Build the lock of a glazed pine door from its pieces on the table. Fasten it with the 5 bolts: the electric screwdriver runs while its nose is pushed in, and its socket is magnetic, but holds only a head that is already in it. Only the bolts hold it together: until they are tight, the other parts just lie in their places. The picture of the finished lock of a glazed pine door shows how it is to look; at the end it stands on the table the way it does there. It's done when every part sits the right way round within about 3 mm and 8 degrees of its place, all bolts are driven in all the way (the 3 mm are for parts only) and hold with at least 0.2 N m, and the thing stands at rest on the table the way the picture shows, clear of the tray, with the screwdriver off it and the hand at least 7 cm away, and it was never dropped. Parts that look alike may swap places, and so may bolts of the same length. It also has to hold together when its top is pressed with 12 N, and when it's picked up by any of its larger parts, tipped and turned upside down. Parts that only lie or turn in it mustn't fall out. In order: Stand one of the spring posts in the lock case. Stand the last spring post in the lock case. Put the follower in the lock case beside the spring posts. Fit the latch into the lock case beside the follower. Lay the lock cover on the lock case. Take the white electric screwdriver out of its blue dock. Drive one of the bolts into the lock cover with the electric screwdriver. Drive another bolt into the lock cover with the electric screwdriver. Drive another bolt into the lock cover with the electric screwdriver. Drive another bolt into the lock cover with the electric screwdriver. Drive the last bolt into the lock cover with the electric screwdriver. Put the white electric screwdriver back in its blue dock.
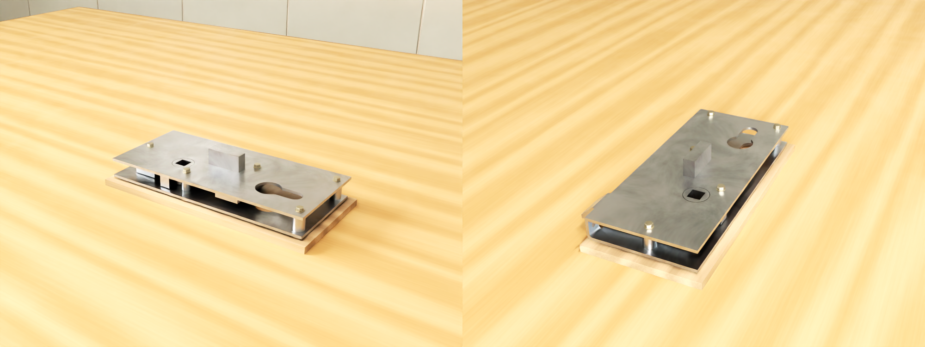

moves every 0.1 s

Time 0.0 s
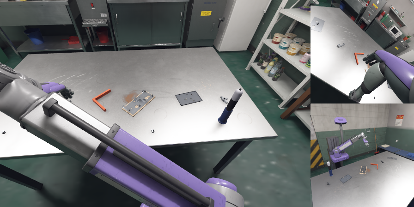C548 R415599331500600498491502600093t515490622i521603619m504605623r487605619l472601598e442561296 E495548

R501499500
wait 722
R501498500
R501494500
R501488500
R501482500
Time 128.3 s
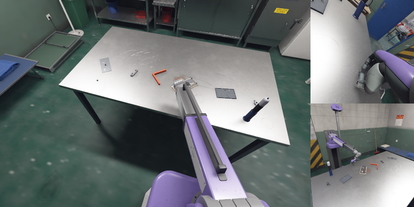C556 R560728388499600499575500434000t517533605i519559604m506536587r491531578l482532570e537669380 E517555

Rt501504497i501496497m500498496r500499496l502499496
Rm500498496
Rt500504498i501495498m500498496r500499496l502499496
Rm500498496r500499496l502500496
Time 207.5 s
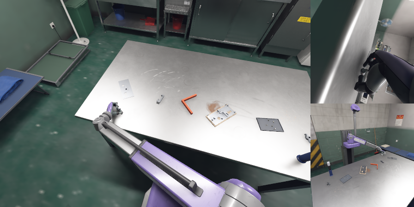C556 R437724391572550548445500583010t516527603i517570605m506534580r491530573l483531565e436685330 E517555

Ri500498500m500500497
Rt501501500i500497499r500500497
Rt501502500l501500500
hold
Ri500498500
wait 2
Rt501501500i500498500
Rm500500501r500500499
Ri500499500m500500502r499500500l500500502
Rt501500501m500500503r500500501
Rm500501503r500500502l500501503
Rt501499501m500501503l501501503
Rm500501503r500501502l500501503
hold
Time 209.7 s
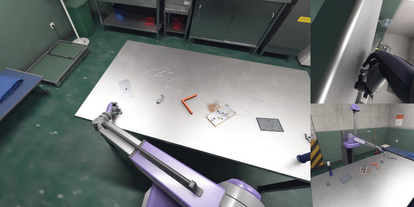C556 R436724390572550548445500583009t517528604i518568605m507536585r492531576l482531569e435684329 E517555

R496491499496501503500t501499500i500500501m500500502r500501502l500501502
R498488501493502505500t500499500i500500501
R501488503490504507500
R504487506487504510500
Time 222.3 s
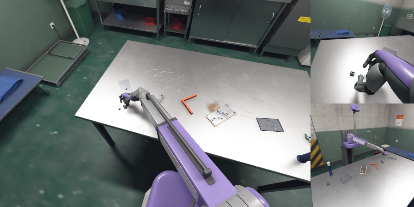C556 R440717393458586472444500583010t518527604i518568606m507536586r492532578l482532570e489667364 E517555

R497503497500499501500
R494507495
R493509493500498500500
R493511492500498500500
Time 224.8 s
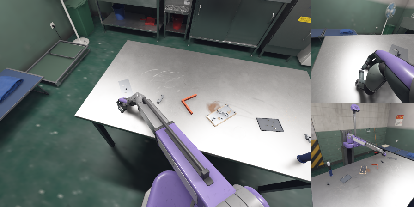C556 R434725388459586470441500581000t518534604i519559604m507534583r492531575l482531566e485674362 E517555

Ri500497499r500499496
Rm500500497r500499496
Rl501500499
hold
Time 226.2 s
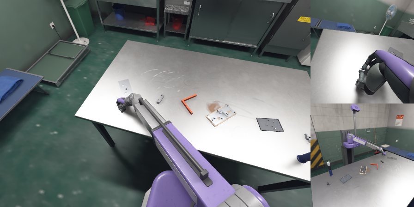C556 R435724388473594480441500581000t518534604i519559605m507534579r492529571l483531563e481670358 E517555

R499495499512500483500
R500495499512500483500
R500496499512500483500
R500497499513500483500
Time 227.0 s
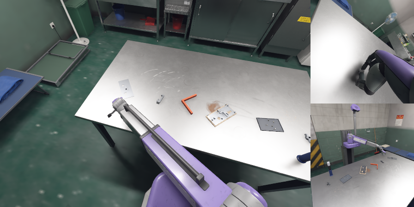C556 R436724389516598511441500581000t518534604i519559605m507534579r492529571l483531563e464665345 E517555

R499498499513500483500
R499498498513500483500
R499499498513500483500
R500500499512500483500
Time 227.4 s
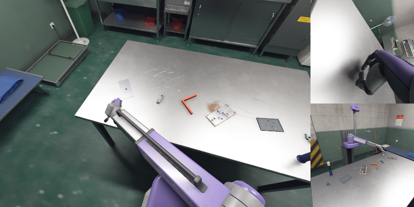C556 R437723389537589527441500581000t518534604i519559604m507534579r492529571l483531563e455667339 E517555

R500500499512500482500
R500500499512500482500t500501499
R500500499513500483500
R500501499512500484500
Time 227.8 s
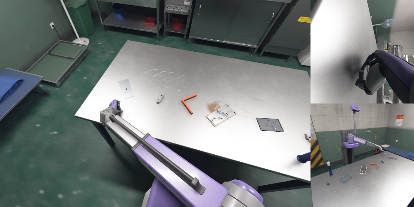C556 R437723390555573540441500581000t518534604i519559604m507534579r492529571l483531563e447673333 E517555

R500501500512500485500
R500501500511500485500
R500501500509500487500
R500503499506500490500
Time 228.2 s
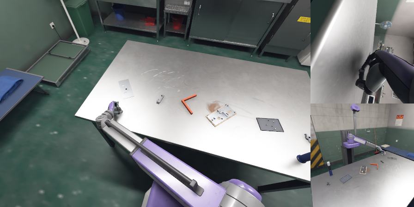C556 R438723390567556548441500581000t518534604i519559604m507534579r492529571l483531563e441680330 E517555

R500503499504500494500
R501502500503500496500t501501500
R501501500502500498500i500497499
R501501500501500498500
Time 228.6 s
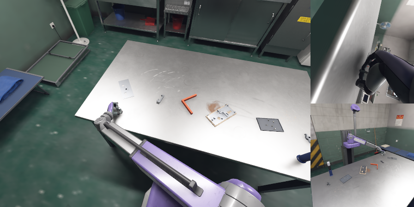C556 R438723390570551551441500581000t518534604i519559604m507534579r492529571l483531563e439683329 E517555

hold
Ri500498499
Ri500499500r500500499
R502501501t500499500i500501500r500500499l500500499
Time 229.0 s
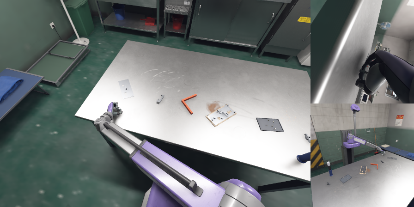C556 R438723390570550551441500581000t518534604i519560604m507534579r492529571l483531563e438684328 E517555

Rr499500500l499500500
Rt500498500i500501500r499500500l500500501
Rt500498500i500501500r500500501l501500501
Rt500496501i500503501r501500500l501500500
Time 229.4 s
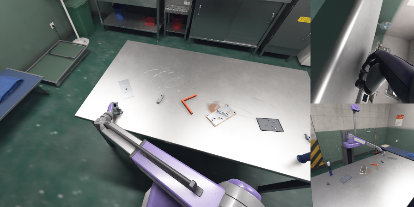C556 R438724390570550551441500581000t518532604i519561604m507534579r492529571l483531563e438684329 E517555

Rt500492500i499509501m500501503r500501502l500500502
Rt499491501i499510501m500501505r500501503l500500504
Rt500494500i499509500m500501505l500501506
Rt500499500i499505500m500501505r499501503l500501505
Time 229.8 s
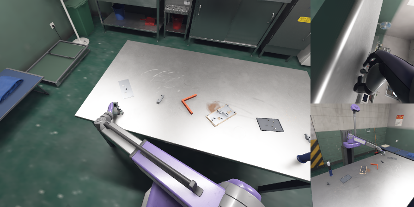C556 R438724390570550551441500581015t517523604i518571605m507535584r492531575l482531567e438684329 E517555

Rt500503500i499500500m499502504r499501504l500501504
Rt500502499m500501502r499500502
Rt500502499i500496499m500499498r500499498l501500499
Rt500502499m500498496r500499496l501500497
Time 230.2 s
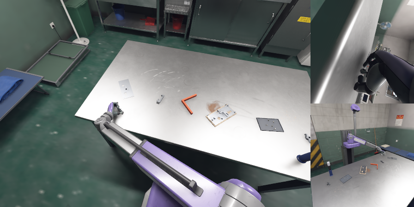C556 R438724390570550551441500581012t517526603i517570605m507535585r491531577l482531569e439684329 E517555

Rm500498496
Ri500498500m500499496r500499496l501500497
Rm500499497r500499496l501500497
Rt500501500i500498500m500500497r500499496
Rt501500501i500501501m500501505r500501503l500501504
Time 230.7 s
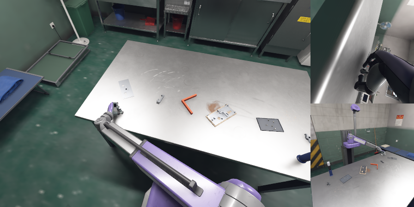C556 R438724390570550551441500581008t517528603i518567605m507534580r491530572l482531564e439684329 E517555

Rm500501505r500502504l500501504
R500498498r500501503
R498497497t500499500m500501502r500501503l500501502
R497494496500501501500m500501502r500500502l500501502
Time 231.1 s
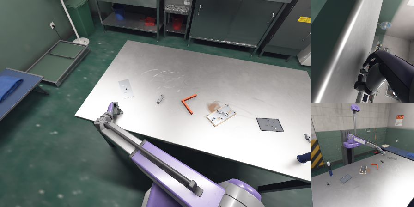C556 R438723390570550551441500581009t518528604i518568606m507534585r491531576l482532568e438684328 E517555

R497493496500503503500m500501502
R499491497501506506500m500501501l500500502
R500490499501508509500
R504491502501511511500
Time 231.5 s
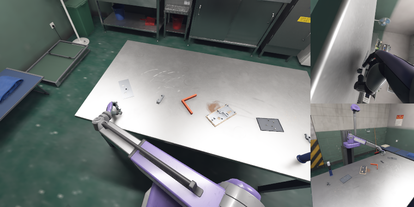C556 R437721389570555547447496584010t517527604i518569606m507536586r491531578l482533570e437681328 E517555

R508492505501513513500
R511493506501515514500
R512493506501515514500
R512493505501515514500
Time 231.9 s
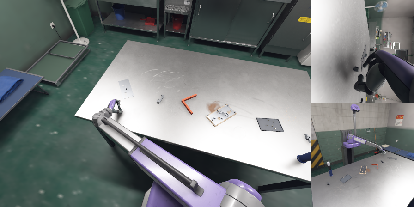C556 R440719390567566535464487592010t517527604i518569606m507536586r491531578l482532570e437676332 E517555

R513493504501515514500
R513493504501516514500
R512494504502516514500
R512495504502516513500
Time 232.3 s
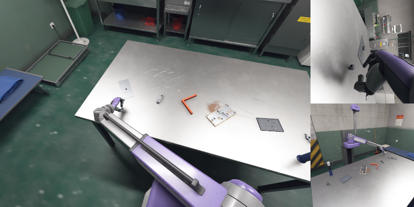C556 R444717392559577523486481597010t517527604i518569606m507536586r491531578l482532570e439672337 E517555

R511496503502516513500
R512496503502516513500
R512495502502517513500
R512495502502517512500
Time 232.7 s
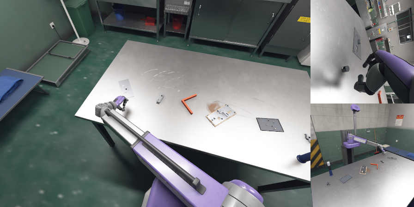C556 R448716392549586514511478597010t517527604i518569606m507536586r491531578l482532570e441669341 E517555

R511495502502517511500
R511495502502517511500
R513495502502517511500
R513496501502517511500
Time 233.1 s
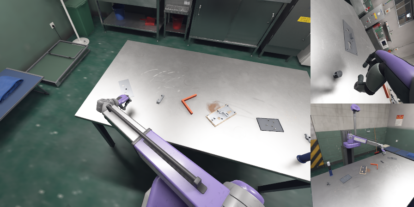C556 R451715393538592506535479591010t517527604i518569606m507536586r491531578l482532570e443665345 E517555

R512496500502517511500
R511496499502518511500
R512495500502518510500
R512496499502519509500
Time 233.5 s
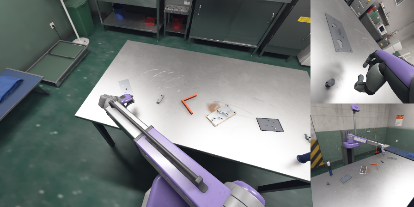C556 R455714393526597501557484580010t517527604i518569606m507536586r491531578l482532570e446662349 E517555

R512497499502519509500
R511498498502519509500
R512498499502518509500
R512498498502519508500
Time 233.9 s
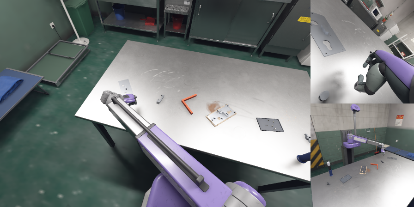C556 R458713392514599499577489563010t517527604i518569606m507536586r491531578l482532570e448659353 E517555

R512499497502519507500
R511499496502519507500
R512500496502520506500
R512500497501518506500
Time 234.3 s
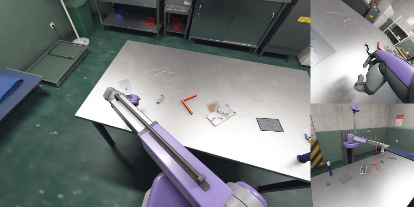C556 R462713391505600499591496542010t517527604i518569606m507536586r491531578l482532570e452658357 E517555

R510500497501516505500
R508500497500512504500
R506500497500509502500
hold
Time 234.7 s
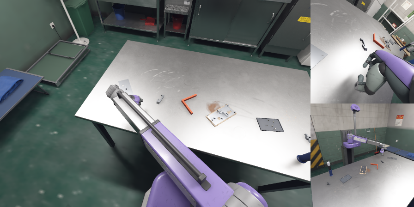C556 R465713391500600500597500525010t517527604i518569606m507536586r491531578l482532570e454657360 E517555

R502499499500502500500
hold
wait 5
B500501500
B497507500
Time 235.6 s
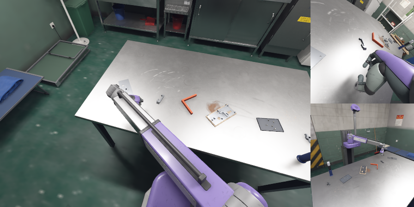C556 R466713390500600500597500523010t517527604i518569606m507536586r491531578l482532570e454657360 E517555

B492518500
B486530500
B482538499
B481542499
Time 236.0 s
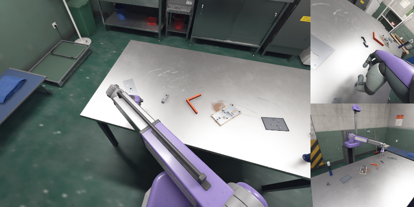C555 R466714393500600500597500523010t517527604i518569606m507536586r491531578l482532570e455657362 E517555

B481541499
B484535500
B488525500
B494512500
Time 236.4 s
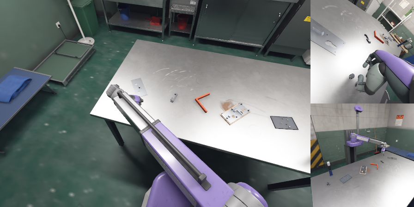C555 R464709393500600500597500524010t517527604i518569606m507536586r491531578l482532570e453652363 E517555

hold
hold
hold
hold
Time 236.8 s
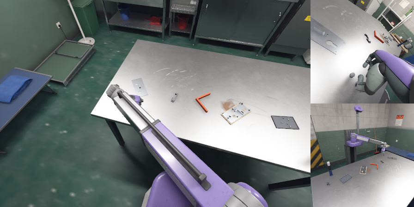C555 R469712395500600500597500522010t517527604i518569606m507536586r491531578l482532570e458656365 E517555

hold
hold
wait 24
R500501500500501500500
R500504500500502500500
